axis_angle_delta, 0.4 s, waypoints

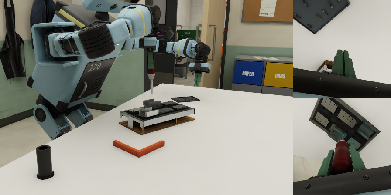R 423 -91 266, -1 16 -99, 33 -93 -16, 34. L 537 327 113, -1 -41 -91, 99 -15 6, 2. Base. Camera 851 -1163 422, -37 89 -25, 92 39 2

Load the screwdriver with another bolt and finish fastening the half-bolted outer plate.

right position: 5.8 8.0 2.2; rotation: 1.00 -0.04 0.00 11.1; gripper: 0.0
left position: 3.7 -3.6 4.4; rotation: -0.83 0.27 0.48 13.9; gripper: 0.0
base: 0.0 0.0 0.0
